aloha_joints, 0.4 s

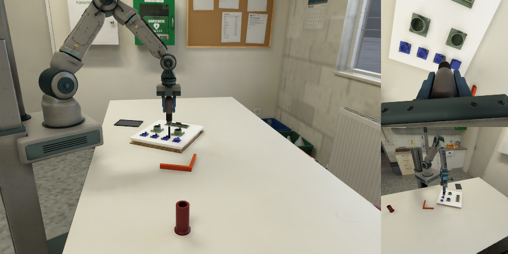R joints -11 32 -33 114 25 41 -90, 502 -123 179, 0 0 -100, 80 -60 0, 34. Torso joints 547. Base. Camera -253 -1186 569, 60 72 -34, 77 -64 2
[-0.184, 0.560, -0.567, 1.981, 0.439, 0.723, -1.574, 0.31, 0.547, 0.000, 0.000, 0.000]

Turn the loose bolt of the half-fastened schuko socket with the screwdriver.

[-0.120, 0.620, -0.546, 1.864, 0.441, 0.871, -1.590, 0.22, 0.546, 0.000, 0.000, 0.000]
